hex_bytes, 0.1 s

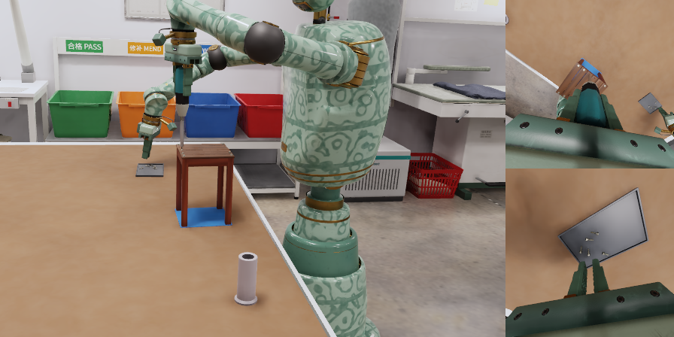R -365 539 1940, -17 98 3, -13 0 -99, 12. L -175 221 1449, 0 100 0, -63 0 78, 34. Base. Camera 588, 1 28 96, 100 -5 0

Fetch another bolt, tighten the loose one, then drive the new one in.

800800800800800800E4080D80380C800800800FFF800800800
